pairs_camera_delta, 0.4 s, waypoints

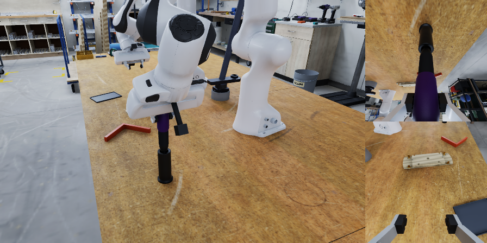R -265 -308 1463, 35 88 -33, -89 20 -41, 60. L -54 -14 711, -22 60 77, -89 19 -40, 34. Camera 509, 0 -90 -44

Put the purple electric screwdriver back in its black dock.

R: position x=+0 y=+0 z=+0 | L: position x=+1 y=+11 z=+5 rotation rx=+0.0 ry=-0.1 rz=-0.1 grip=-34
